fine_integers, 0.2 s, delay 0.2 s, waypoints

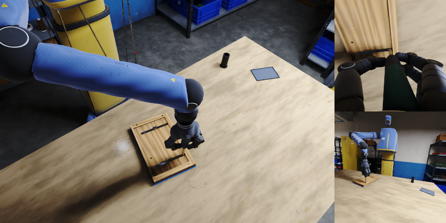R 810 -19 115, 1 4 -100, 39 92 4, 16, tips 0 -20 156, 15 19 159, -15 18 158. Base. Camera 1115 -348 954, -47 37 -80, 61 79 1
80988,-1932,11489,-6241,-30778,-636,1592,0,-1963,15635,1517,1908,15870,-1517,1848,15797,0,0,0

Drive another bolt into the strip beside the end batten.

81001,-1994,10959,-6427,-30685,-653,168,0,-658,14868,1517,1005,15478,-1517,855,15292,9,0,0
